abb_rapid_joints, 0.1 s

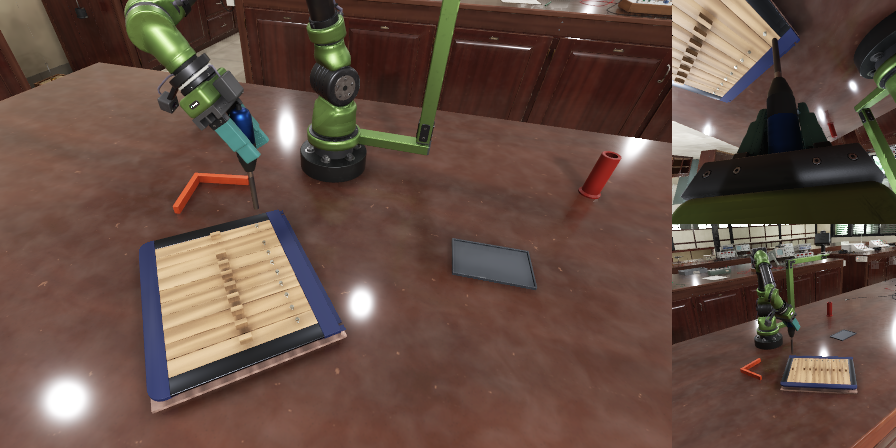R joints 42 11 14 110 -5 99 -165, 299 -52 202, -9 57 -81, -99 -14 1, 40. Camera 785 231 508, -72 -20 -66, -29 96 2
MoveAbsJ [41.6,10.9,13.8,110.5,-4.8,98.8,-164.7], vmax, fine, tool0;
g_MoveTo 40.0;

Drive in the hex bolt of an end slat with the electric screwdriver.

MoveAbsJ [41.5,12.6,13.4,111.8,-3.5,95.0,-164.5], vmax, fine, tool0;
g_MoveTo 30.0;
